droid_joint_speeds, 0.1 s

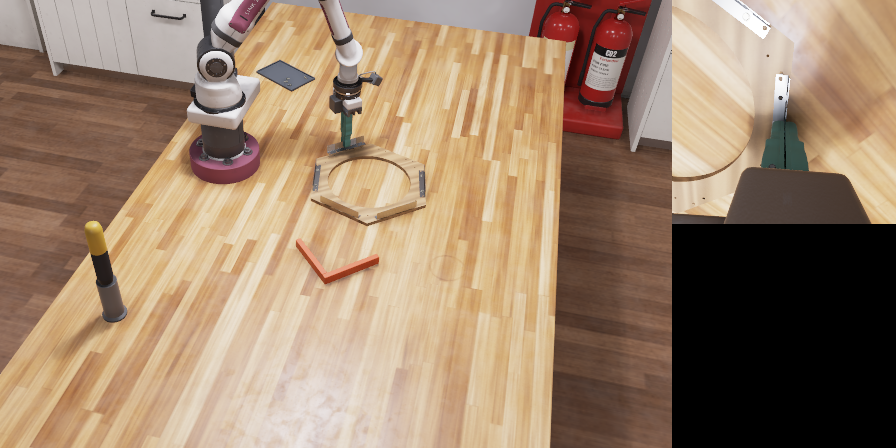R joints -23 30 130 -6 23 156, 276 119 40, 0 0 -100, -66 75 0, 0. Camera 603 -1361 1107, -17 73 -66, 97 25 2

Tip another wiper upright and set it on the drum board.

[0.00, 0.00, 0.00, 0.00, 0.00, 0.00, 1.00]
